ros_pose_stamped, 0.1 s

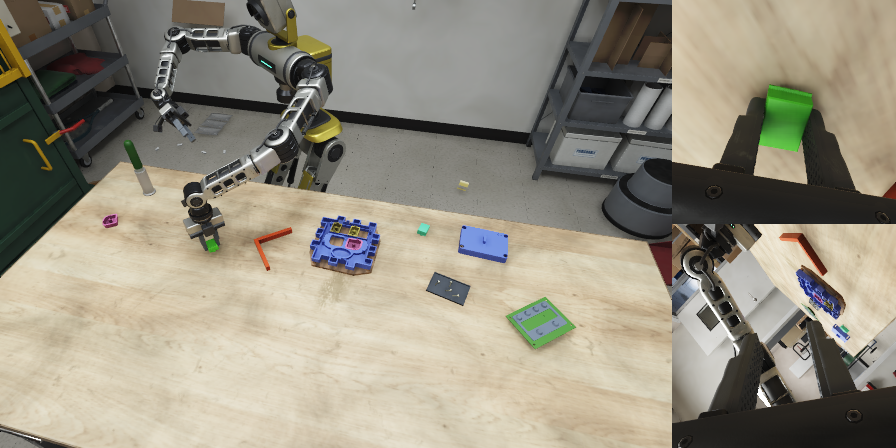R 444 -27 209, -2 95 -30, -49 -27 -83, 35. L 566 323 24, 1 1 -100, -100 8 -1, 30. Base. Camera 769 1258 983, -43 -56 -71, -79 61 0
right_pose: {position: {x: 0.4441, y: -0.0271, z: 0.2086}, orientation: {x: -0.782, y: 0.198, z: 0.160, w: 0.569}}
right_gripper: {position: 0.0350}
left_pose: {position: {x: 0.5659, y: 0.3234, z: 0.0239}, orientation: {x: -0.680, y: 0.734, z: 0.001, w: 0.008}}
left_gripper: {position: 0.0295}
base: {forward: 0.0000, left: 0.0000, turn_left: 0.000}

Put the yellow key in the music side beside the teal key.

right_pose: {position: {x: 0.4448, y: -0.0113, z: 0.1935}, orientation: {x: -0.779, y: 0.203, z: 0.161, w: 0.571}}
right_gripper: {position: 0.0120}
left_pose: {position: {x: 0.5652, y: 0.3228, z: 0.0399}, orientation: {x: -0.680, y: 0.734, z: -0.004, w: 0.004}}
left_gripper: {position: 0.0009}
